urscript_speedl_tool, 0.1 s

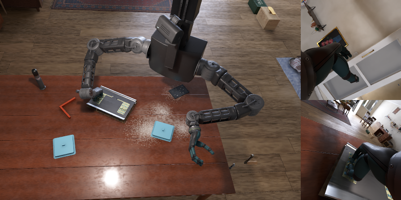R -291 1375 1020, 2 100 6, 46 -6 89, 0, tips 18 35 106, 19 54 108, 7 45 63, -10 43 55. L 364 1044 430, 65 0 -76, 76 0 65, 75, tips 15 -2 125, 21 -92 126, 4 -92 125, -12 -92 122. Base. Camera 1419, 6 80 59, 100 -8 0

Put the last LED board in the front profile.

speedl(in_tool([0.000, 0.000, 0.000, 0.00, 0.00, 0.00]), a=5) # right
rq_move(254) # right
set_thumb([0.000, 0.000, 0.000]) # right
set_index([0.001, 0.009, 0.010]) # right
set_middle([0.000, 0.000, 0.000]) # right
set_ring([0.000, 0.000, 0.000]) # right
speedl(in_tool([0.000, 0.000, 0.000, 0.00, 0.00, 0.00]), a=5) # left
rq_move(56) # left
set_thumb([0.000, 0.000, 0.000]) # left
set_index([0.000, 0.000, 0.000]) # left
set_middle([0.000, 0.000, 0.000]) # left
set_ring([0.000, 0.000, 0.000]) # left
set_base([0.000, 0.000, 0.00])
